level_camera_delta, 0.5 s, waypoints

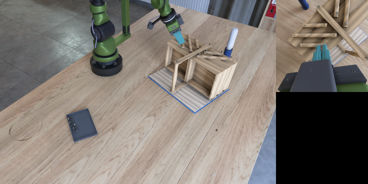R 198 567 935, 50 86 6, 10 1 -99, 6. Camera 1533, 0 69 72, 100 -1 0

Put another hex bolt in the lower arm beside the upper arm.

R501508500500500500494
